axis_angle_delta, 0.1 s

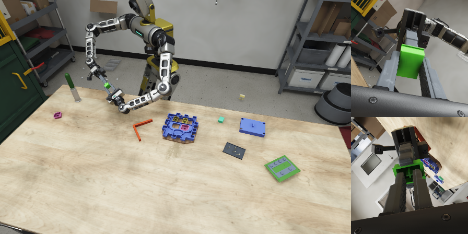R 442 60 156, -4 95 -31, -49 -29 -82, 12. L 441 89 147, 2 -95 30, -87 14 48, 30. Base. Camera 769 1258 983, -43 -56 -71, -79 61 0

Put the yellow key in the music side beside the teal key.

right position: 0.0 0.5 -0.2; rotation: 0.19 0.23 0.95 0.1
left gripper: 0.1
base: 0.0 0.0 0.0
